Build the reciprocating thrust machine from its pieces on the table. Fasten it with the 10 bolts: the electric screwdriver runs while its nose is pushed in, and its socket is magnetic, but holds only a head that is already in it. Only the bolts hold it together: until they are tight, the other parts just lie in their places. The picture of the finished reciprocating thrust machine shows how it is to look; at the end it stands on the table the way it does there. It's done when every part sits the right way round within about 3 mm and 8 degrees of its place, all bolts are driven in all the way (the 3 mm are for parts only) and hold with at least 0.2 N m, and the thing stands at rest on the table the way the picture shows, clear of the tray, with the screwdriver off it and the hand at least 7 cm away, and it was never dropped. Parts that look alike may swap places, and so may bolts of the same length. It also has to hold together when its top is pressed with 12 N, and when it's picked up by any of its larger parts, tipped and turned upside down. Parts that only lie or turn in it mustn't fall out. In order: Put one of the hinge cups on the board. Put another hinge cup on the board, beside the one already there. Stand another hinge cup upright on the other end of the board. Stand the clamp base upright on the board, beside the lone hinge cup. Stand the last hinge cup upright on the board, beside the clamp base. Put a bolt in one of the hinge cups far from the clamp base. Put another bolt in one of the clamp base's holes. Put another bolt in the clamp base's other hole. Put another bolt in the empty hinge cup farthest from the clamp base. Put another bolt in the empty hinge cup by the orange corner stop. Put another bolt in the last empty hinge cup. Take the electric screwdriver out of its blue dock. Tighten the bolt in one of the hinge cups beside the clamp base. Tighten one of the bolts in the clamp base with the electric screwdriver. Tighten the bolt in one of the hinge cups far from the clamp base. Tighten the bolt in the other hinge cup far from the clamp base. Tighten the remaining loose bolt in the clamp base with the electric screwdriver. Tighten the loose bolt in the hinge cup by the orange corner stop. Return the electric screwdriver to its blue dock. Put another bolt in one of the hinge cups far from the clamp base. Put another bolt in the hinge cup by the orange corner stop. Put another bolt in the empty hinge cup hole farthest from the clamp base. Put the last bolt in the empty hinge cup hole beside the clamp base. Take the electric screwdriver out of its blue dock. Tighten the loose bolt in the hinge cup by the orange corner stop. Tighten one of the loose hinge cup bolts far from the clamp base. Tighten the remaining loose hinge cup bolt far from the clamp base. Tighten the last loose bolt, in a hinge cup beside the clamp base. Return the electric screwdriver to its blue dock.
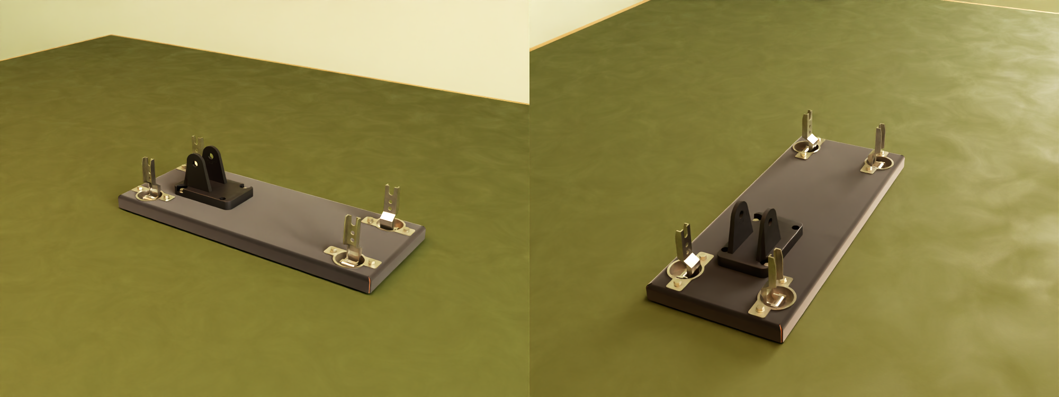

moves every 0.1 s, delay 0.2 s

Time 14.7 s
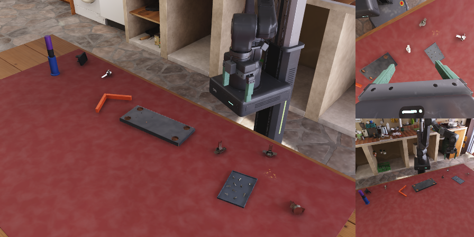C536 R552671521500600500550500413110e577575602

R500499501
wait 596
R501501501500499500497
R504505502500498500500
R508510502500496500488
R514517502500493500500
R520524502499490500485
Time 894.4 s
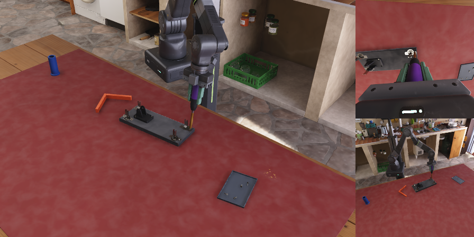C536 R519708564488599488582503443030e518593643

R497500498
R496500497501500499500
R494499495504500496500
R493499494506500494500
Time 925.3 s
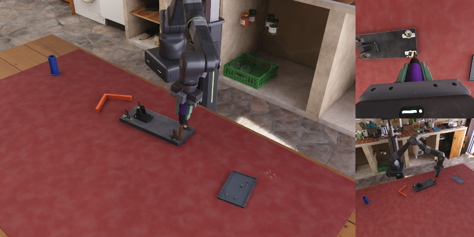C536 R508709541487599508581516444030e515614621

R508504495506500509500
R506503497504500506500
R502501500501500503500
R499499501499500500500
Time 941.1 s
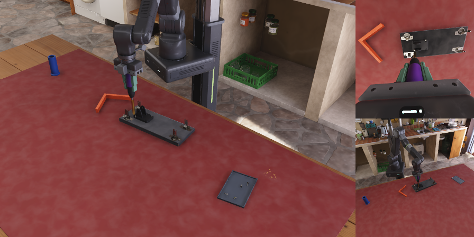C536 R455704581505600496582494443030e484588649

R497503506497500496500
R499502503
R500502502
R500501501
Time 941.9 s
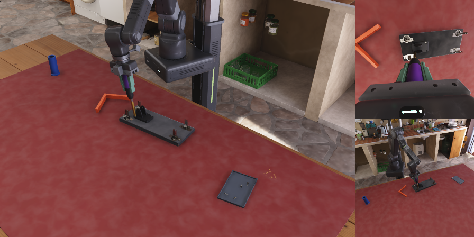C536 R453707584514598489581482444030e480588650

R506500498502500503500
R509499496504500506500
R510498495505500507500
R510499495505500507500
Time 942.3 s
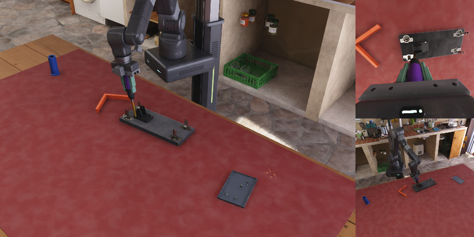C536 R454708583511599492582487444030e482588649

R507499497503500505500
hold
R500500501
hold
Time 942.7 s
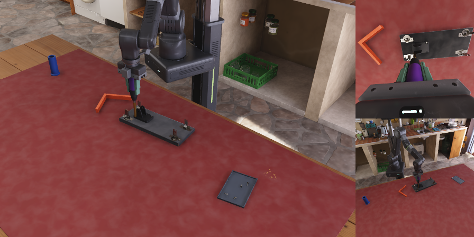C536 R458708581498600500582501443030e486589646

R500501501
hold
R501502501
hold
R500503501
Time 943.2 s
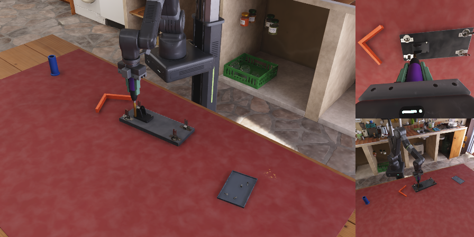C536 R458708581499600499582500443030e486589646

R500503501
hold
R501503501
hold
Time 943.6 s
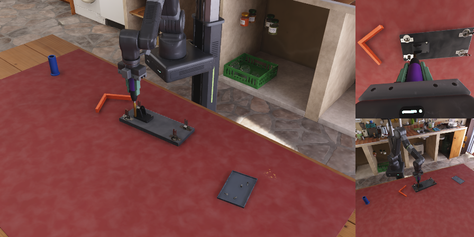C536 R458708581499600499582500443030e486589646

R500504501
R500504501
hold
R501504501
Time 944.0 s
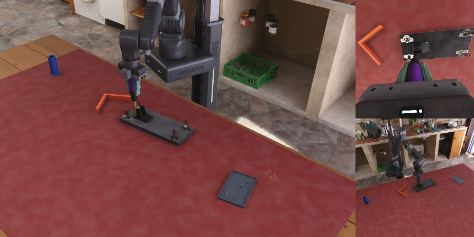C536 R458708581499600499582501443030e486589646

hold
R501504501
R500505501
hold
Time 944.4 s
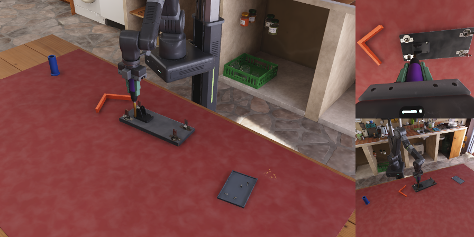C536 R458709581499600499582501443030e486590646

hold
R501505501
hold
hold
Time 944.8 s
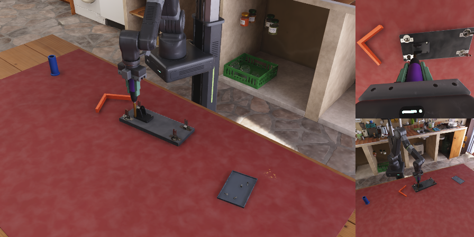C536 R458709581499600499582500443030e486590645

R500505501
R500506501
hold
hold
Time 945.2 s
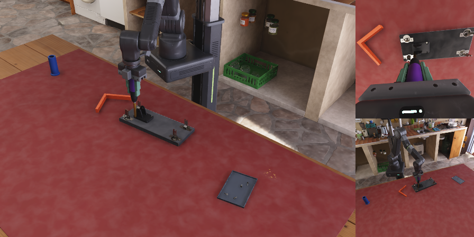C536 R458709581499600499582500443030e486590645

hold
hold
R501506501
hold
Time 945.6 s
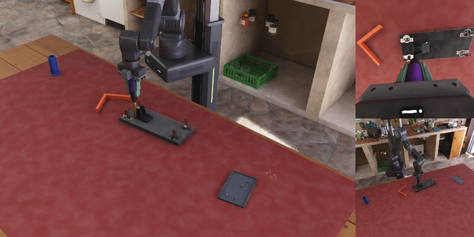C536 R458709581499600499582500443030e486590645

hold
hold
hold
hold
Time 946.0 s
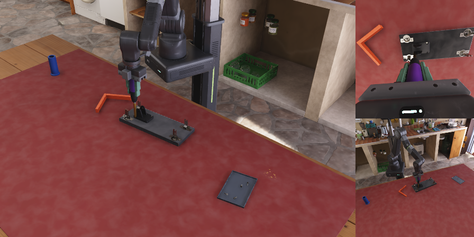C536 R458709581499600499582501443030e486590645

hold
hold
hold
hold
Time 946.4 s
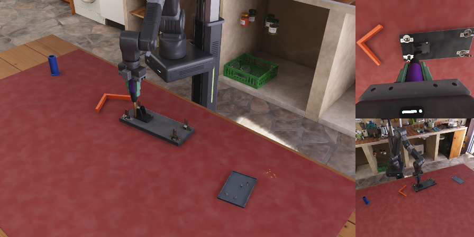C536 R458710581499600499583501444030e486590645

hold
hold
hold
hold
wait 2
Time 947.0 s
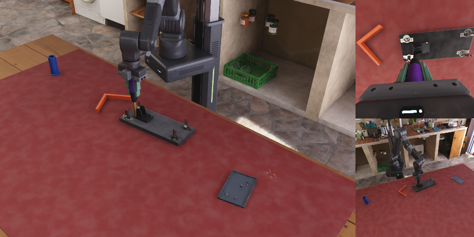C536 R458710581499600499582501443030e486590645

hold
hold
hold
hold
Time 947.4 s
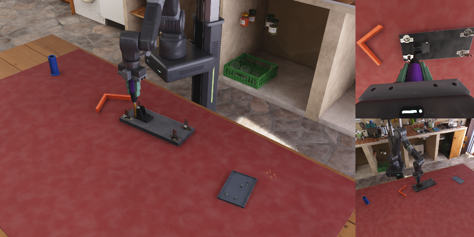C536 R458710581499600499582501443030e486590645

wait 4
R500503500
R500500500
R500498500
R500499501
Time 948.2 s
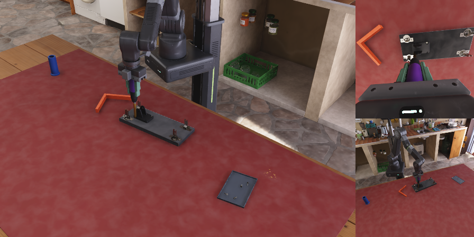C536 R458709581499600500582501443030e486590645

R500500501
hold
R501502500
R501503500
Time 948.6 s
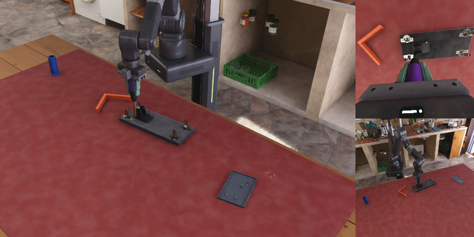C536 R458709581499600500582500443030e486590646

R500504500
R500505500
R500505500
hold
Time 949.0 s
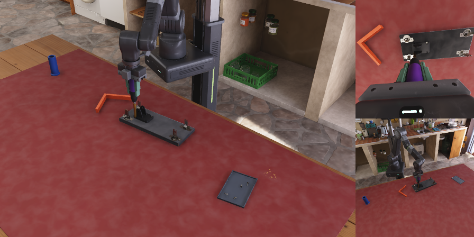C536 R458709581499600500583501444030e486590645

R500505501
hold
hold
hold
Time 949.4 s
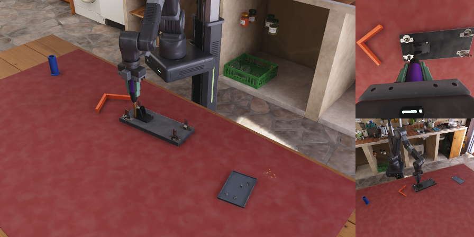C536 R458710581499600500582500443030e486590645

hold
hold
hold
hold
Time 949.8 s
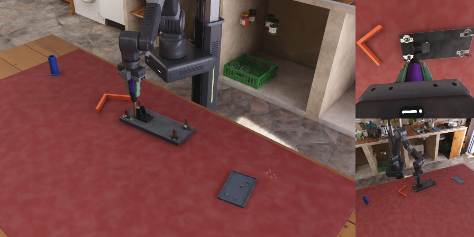C536 R457710581500600500582500443030e486590645

hold
hold
hold
hold
hold
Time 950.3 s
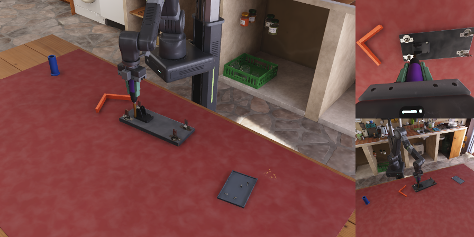C536 R457710581500600500582500443030e486590645

hold
R500502499501500499500
R498499498502500498500
R497499496504500497500
R496501494505501496500
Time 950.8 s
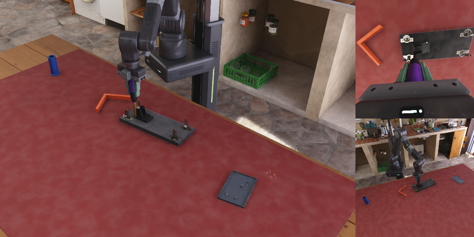C536 R457709581500600501582501443030e486590644

R495502493507501495500
R494502493507500494500
R495503493507500495500
R495503493507500495500
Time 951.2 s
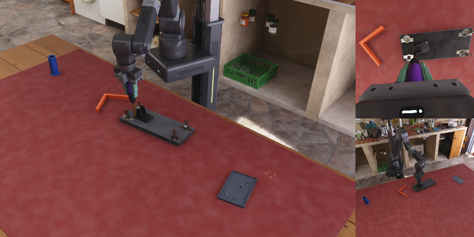C536 R456709578506599510582501443030e483595639

R496503495506500496500
R497503497503500497500
R499501499
R501499501
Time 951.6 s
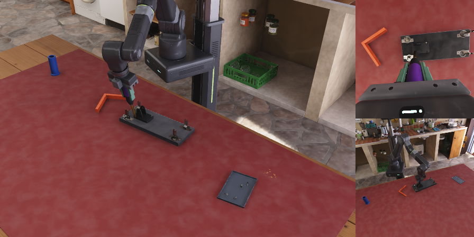C536 R453710574514597522582501443030e479602632

R502499503497500502500
R503498504496500502500
R502497503497500502500
R501497502498500501500
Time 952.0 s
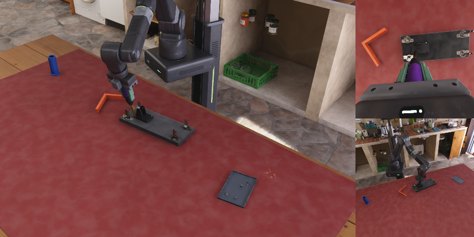C536 R453709574514597522582501443030e479601632

R501496502
R500495501
R500494501
R500494501
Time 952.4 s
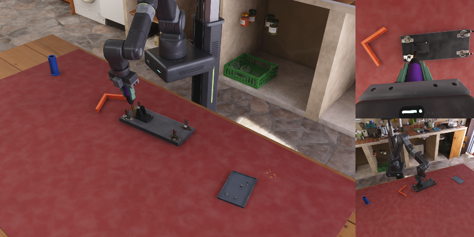C536 R454709575512597519582501443030e480599634

hold
hold
hold
hold
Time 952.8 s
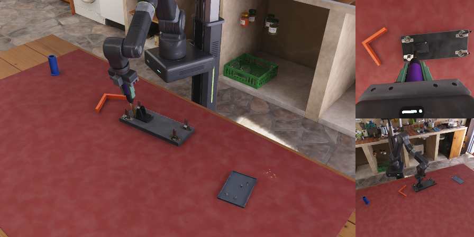C536 R454707575512598518582500443030e480599635

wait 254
R500495501
R500491500
R498485500
R496480500499500501500
R492477503496500503500
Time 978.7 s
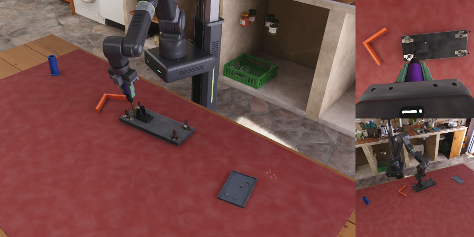C536 R454706575512598518582500443030e480598635

R489478508493500504500
R486485513491500505500
R484494517490500507500
R486502515491500506500
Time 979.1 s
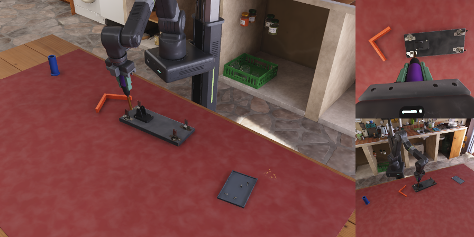C536 R449696577508599511582500443030e481591644

R491507510494500504500
R496509505497500503500
R499507503
R500504502
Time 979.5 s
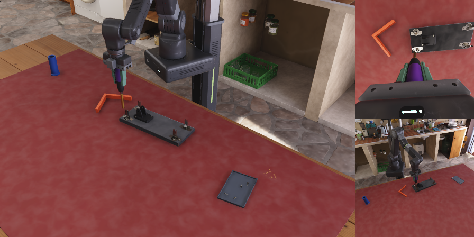C536 R444698582500600500582500443030e481588649

hold
hold
hold
hold
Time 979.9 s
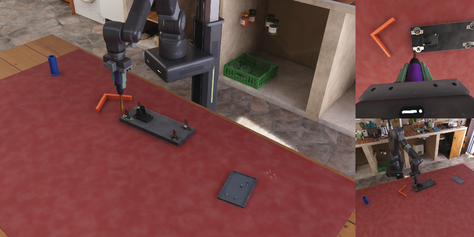C536 R444701582499600500582500443030e481588649

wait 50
R500499502499500499500
R499502504498500497500
R497505507497501496500
R494508510496501494500
R494510511495500492500
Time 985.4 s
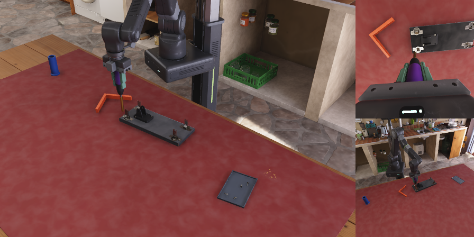C536 R444702583502600498582497443030e480588649

R494509510495500493500
R496507507496500495500
R498504505498500497500
R499503503
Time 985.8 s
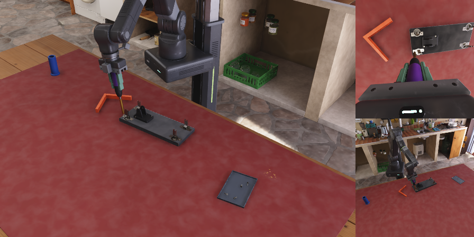C536 R441706587512599490581485443030e475588651

R501502501
R501501501
R501500501
R502499501
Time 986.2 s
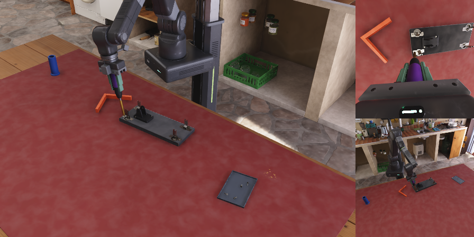C536 R441708587514598489581483443030e474589650

R504499500
R506499499502499502500
R508499497504500504500
R509499496505500506500
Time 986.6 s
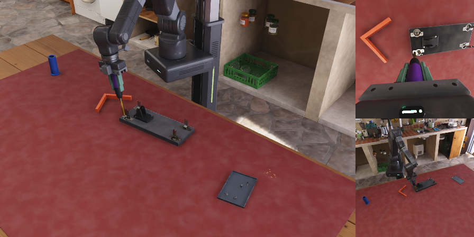C536 R441708587513599490581484444030e474589650

R509499496505500508500
R508500497505500508500
hold
R501501501501500501500
